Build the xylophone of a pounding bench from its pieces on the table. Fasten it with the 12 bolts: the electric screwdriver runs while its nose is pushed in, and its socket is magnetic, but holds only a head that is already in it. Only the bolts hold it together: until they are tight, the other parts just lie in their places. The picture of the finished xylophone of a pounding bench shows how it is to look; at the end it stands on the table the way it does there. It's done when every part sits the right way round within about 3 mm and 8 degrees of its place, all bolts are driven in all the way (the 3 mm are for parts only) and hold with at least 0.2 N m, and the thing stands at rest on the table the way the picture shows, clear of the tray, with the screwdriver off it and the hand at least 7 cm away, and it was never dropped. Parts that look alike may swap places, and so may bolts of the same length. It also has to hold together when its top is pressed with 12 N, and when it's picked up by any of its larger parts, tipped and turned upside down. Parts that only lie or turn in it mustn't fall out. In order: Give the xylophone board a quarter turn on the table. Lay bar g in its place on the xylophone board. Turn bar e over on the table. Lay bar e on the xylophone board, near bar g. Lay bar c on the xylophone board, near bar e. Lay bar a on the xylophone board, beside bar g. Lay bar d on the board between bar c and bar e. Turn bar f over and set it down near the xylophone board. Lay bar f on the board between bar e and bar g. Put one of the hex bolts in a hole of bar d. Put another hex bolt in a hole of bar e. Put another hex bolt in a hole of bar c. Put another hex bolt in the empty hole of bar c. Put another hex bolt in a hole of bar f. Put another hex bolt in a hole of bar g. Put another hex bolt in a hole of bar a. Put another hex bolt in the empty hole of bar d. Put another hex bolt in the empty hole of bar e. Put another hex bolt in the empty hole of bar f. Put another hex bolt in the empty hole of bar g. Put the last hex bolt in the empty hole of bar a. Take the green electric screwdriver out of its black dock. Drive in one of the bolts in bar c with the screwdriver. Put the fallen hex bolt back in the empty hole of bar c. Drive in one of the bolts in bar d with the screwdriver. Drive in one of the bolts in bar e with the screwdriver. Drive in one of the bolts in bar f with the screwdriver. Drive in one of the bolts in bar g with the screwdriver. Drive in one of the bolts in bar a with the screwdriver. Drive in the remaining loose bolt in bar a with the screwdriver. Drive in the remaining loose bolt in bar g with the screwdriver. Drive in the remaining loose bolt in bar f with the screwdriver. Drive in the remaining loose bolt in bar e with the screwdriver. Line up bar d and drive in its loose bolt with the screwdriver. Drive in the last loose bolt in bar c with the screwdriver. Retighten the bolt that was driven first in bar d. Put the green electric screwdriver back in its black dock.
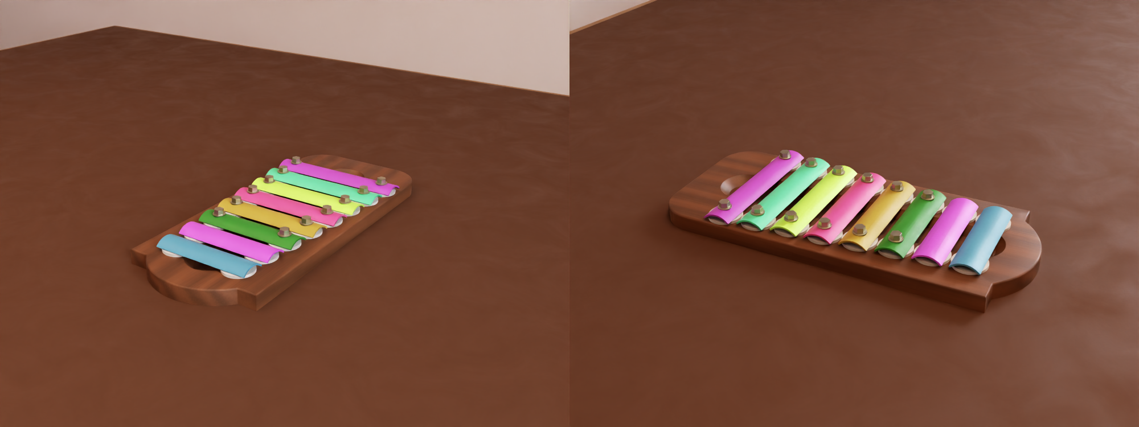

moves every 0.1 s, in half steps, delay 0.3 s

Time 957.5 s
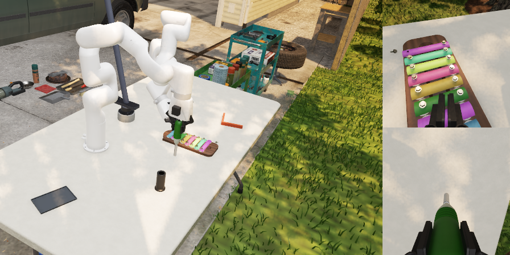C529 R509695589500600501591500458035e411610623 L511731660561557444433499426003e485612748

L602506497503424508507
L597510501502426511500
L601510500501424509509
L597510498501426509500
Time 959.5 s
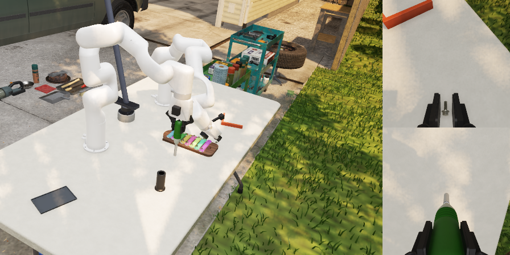C529 R509695589500600501591500458035e411610623 L566742659553571546566500425015e508636714

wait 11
L500502500
L500504500
L500506500
L500506500500502500500
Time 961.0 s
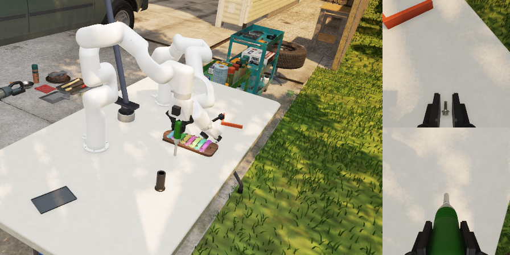C529 R509695589500600501591500458035e411610623 L566742659554571546566500425015e508637714

L500508500
L498508501
L498508501
L498508501
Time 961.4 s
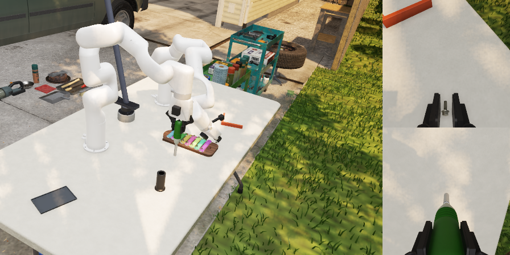C529 R509695589500600501591500458035e411610623 L566743659554571546565500424015e508637713

L501510502
L500508500
L500504500
hold
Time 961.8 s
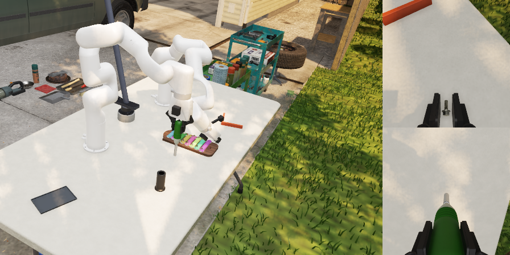C529 R509695589500600501591500458035e411610623 L566745659554571546565500424015e509637713

L500500500500500500493
hold
hold
hold
hold
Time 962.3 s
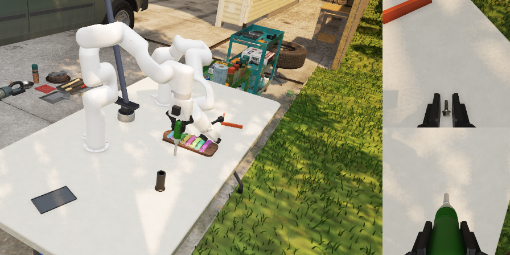C529 R509695589500600501591500458035e411610623 L566746659554571546565500424015e509638712

L500500500500500500496
L500500500500500500504
hold
hold
